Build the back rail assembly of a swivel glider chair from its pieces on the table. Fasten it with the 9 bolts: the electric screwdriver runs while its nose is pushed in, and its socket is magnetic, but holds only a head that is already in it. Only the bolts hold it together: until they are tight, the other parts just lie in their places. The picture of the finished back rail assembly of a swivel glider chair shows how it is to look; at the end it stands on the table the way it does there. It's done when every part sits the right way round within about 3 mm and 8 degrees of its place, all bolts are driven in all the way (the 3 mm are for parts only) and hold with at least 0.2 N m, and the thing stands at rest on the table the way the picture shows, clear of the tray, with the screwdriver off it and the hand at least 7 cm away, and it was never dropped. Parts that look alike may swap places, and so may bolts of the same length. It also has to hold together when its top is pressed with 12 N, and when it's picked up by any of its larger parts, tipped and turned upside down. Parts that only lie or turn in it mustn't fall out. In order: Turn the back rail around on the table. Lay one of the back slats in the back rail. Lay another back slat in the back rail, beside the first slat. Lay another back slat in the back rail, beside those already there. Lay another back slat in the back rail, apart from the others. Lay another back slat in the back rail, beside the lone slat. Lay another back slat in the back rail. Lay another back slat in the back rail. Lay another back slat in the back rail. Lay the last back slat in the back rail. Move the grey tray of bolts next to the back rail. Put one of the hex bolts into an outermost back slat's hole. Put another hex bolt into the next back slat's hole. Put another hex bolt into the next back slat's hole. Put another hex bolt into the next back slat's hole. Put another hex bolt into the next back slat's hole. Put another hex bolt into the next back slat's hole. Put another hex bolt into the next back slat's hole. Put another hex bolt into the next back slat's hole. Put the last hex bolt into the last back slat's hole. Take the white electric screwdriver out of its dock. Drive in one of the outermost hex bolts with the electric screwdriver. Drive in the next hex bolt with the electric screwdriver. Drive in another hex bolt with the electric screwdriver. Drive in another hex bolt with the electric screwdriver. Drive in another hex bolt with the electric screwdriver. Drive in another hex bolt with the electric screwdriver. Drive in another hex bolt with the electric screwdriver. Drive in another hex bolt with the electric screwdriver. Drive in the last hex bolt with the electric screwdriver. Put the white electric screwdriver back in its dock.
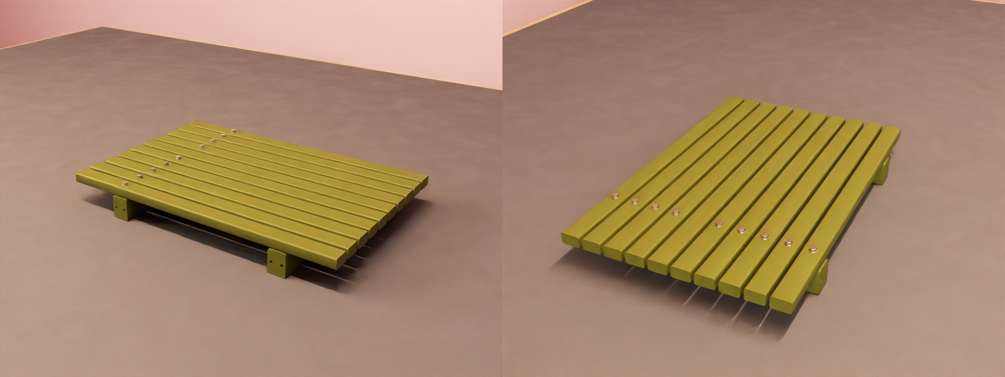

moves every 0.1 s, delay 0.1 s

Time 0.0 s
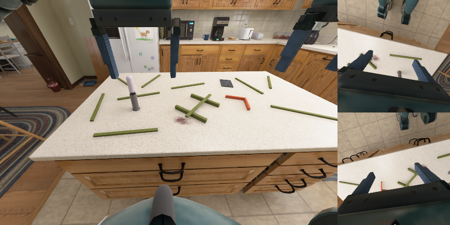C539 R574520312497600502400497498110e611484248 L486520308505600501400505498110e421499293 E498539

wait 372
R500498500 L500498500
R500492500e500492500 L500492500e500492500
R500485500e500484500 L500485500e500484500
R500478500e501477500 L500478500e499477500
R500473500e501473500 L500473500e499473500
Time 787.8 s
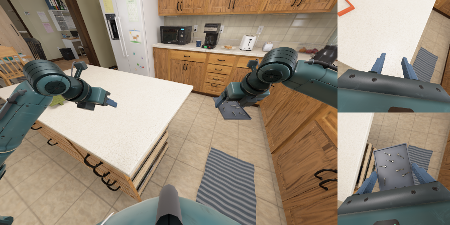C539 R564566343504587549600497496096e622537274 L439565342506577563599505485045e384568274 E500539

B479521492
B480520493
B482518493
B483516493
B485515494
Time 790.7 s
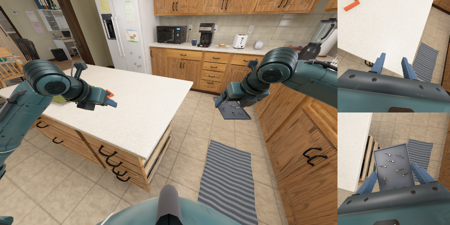C539 R564566343504587549600497496096e621537274 L439565342506577563599505485045e384568274 E500539

B501505499
B501506499
B501507499
B501508498
B502510498
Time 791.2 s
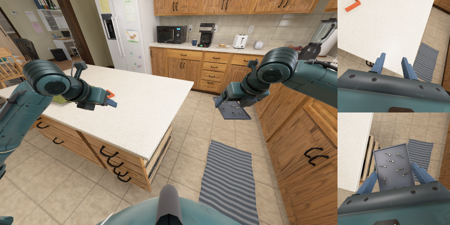C539 R564566343504587549600497496096e622537274 L439565342506577563599505485045e385568274 E500539

B502511498
B503512498
B503513497
B503515497
B503516497
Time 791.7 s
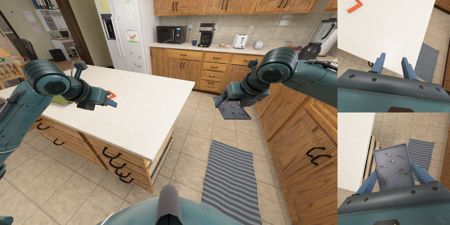C539 R564566343504587549600497496096e622537274 L439565342506577563599505485045e385568273 E500539

B503517497
B503518497
B503519496
B504520496
B504521496
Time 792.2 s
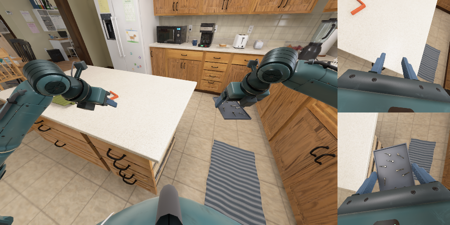C539 R564566343504587549600497496096e622537274 L439565342506577563599505485045e385568273 E500539

B505522496
B505523496
B505524496
B505526495
B505527495
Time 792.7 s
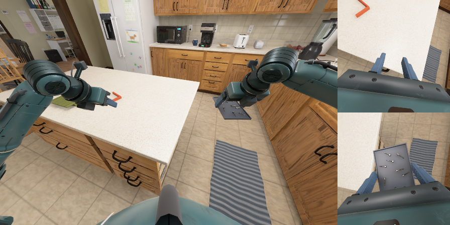C539 R564566343504587549600497496096e623537274 L439565342506577563599505485045e386568273 E500539

B505527495
B505528495
B505529494
B506530494
B506530494
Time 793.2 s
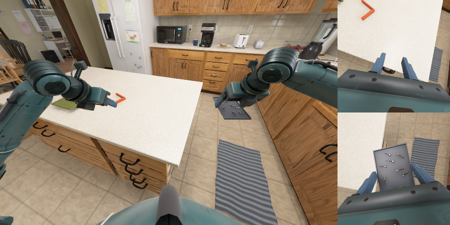C539 R564566343504587549600497496096e623537274 L439565342506577563599505485045e386568273 E500539

B506532494
B506533494
B507533494
B507534494
B507535494
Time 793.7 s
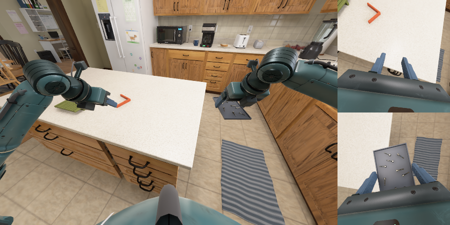C539 R564566343504587549600497496096e623537274 L439565342506577563599505485045e386568273 E500539

B507535493
B507536493
B507536493
B507537493
B507538493
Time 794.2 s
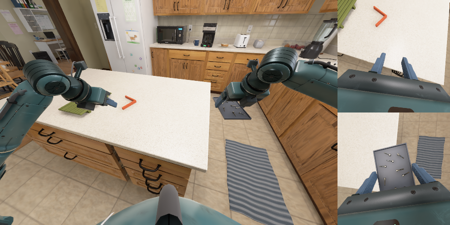C539 R564566343504587549600497496096e623537274 L439565342506577563599505485045e386568273 E500539

B508539493
B508539493
B508539492
B508539492
B508540493
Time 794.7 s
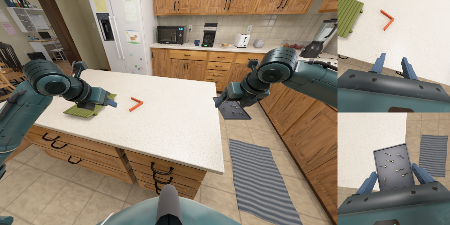C539 R564566343504587549600497496096e623537274 L439565342506577563599505485045e386568273 E500539

B508541493
B508541492
B508541492
B508541492
B508541492
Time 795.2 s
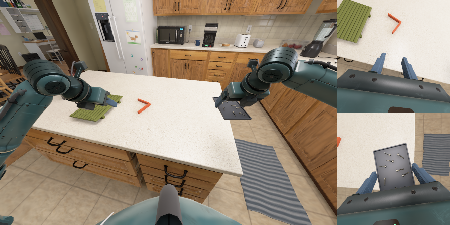C539 R564566343504587549600497496096e623537274 L439565342506577563599505485045e386568273 E500539

B508542492
B508542493
B508542493
B508542492
B508542492
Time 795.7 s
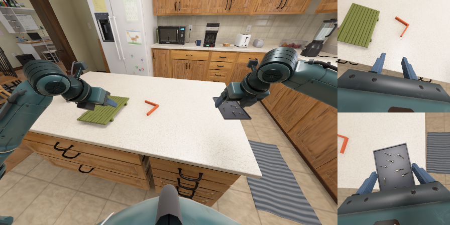C539 R564566343504587549600497496096e624537274 L439565342506577563599505485045e386568273 E500539

B509542492
B509542492
B508542492
B508542492
B508542492
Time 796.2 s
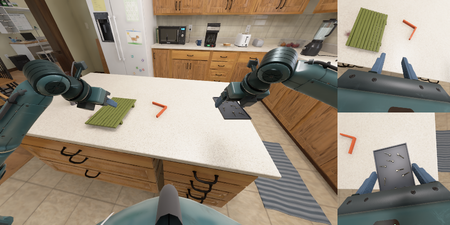C539 R564566343504587549600497496096e624537274 L439565342506577563599505485045e386568273 E500539

B508542492
B508541492
B508541492
B508541493
B508540493
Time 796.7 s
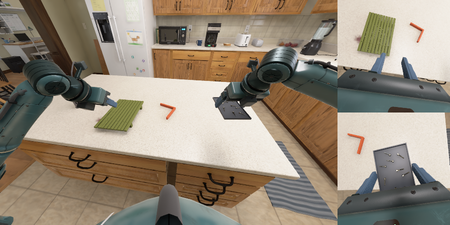C539 R564566343504587549600497496096e623537274 L439565342506577563599505485045e386568273 E500539

B508540492
B508540492
B508539493
B508539493
B507538493
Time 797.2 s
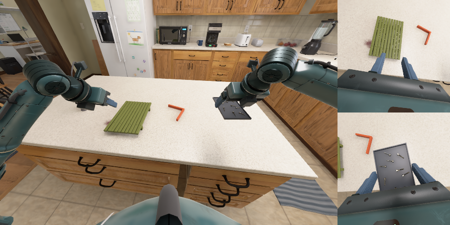C539 R564566343504587549600497496096e624537274 L439565342506577563599505485045e386568273 E500539

B507538493
B507538493
B508537493
B507536493
B507535493
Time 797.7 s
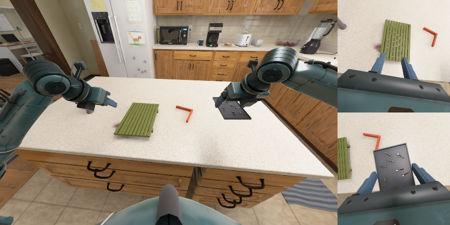C539 R564566343504587549600497496096e623537274 L439565342506577563599505485045e386568273 E500539

B507535493
B507535494
B506534494
B506532494
B506532494
